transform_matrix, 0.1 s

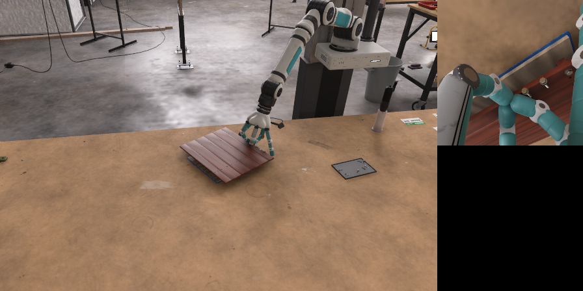R 532 -588 32, 21 -35 -91, 46 -79 41, 1, tips 0 -9 131, 100 -33 140, 7 4 129, -7 5 129, -100 -32 140. Base. Camera 1743 -894 864, -82 11 -56, 14 99 0
matrix: 0.861 0.463 0.210 0.532 0.508 -0.787 -0.349 -0.588 0.003 0.407 -0.913 0.032; gripper: 0.001; thumb: 0.000 -0.009 0.131; index: 0.100 -0.033 0.140; middle: 0.007 0.004 0.129; ring: -0.007 0.005 0.129; little: -0.100 -0.032 0.140
base: 0.000 0.000 0.000

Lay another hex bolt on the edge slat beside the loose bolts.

matrix: 0.861 0.463 0.211 0.533 0.509 -0.787 -0.349 -0.590 0.004 0.408 -0.913 0.031; gripper: 0.005; thumb: 0.000 -0.010 0.131; index: 0.100 -0.032 0.140; middle: 0.008 0.007 0.130; ring: -0.009 0.008 0.130; little: -0.099 -0.032 0.140
